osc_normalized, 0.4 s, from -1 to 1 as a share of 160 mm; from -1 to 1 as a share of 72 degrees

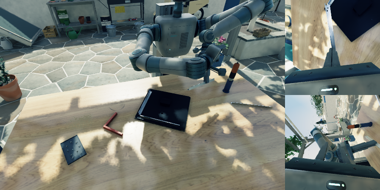R 619 -20 411, -56 83 -7, -18 -21 -96, 39. L 563 -1 190, 36 1 -93, -86 -37 -34, 1. Base. Camera 1225 -558 743, -75 17 -64, 24 97 -3

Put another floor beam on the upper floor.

[0.005, -0.059, 0.309, 0.000, 0.000, 0.000, 0.39, 0.050, -0.312, -0.266, -0.025, 0.121, 0.196, 1.00, 0.000, 0.000, 0.000]
